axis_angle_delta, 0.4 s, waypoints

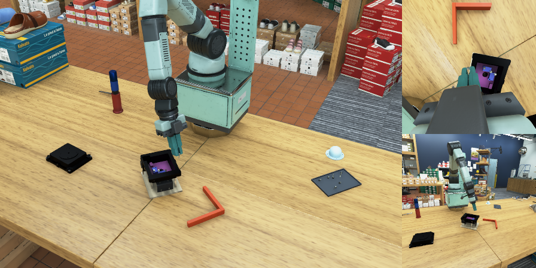R 392 65 143, 11 27 -96, 93 -37 0, 6. Camera 1320 669 973, -72 -40 -57, -48 88 0

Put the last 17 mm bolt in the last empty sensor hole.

position: 2.5 -6.6 -1.0; rotation: 0.43 -0.24 -0.87 16.4; gripper: 0.0
